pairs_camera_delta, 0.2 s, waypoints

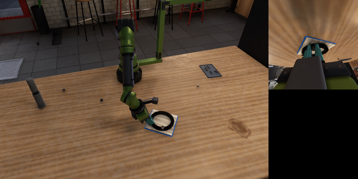R 80 156 968, 48 56 67, -25 -65 72, 15. Camera 782, -2 -76 -65

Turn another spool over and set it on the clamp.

position x=+0 y=+1 z=+1 grip=+11
